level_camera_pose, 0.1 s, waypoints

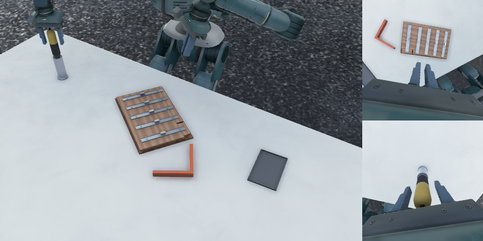R -510 753 1266, 1 100 0, -100 1 4, 60. L 21 649 1032, -29 95 -10, -31 1 95, 12. Base. Camera 1692, 0 68 73, 100 -1 0
R372688567501600500400501504060 L505662508471595490469501595012 B500500500

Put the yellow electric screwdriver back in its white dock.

R373669568501600500400501504060 L505662508471595490469501595013
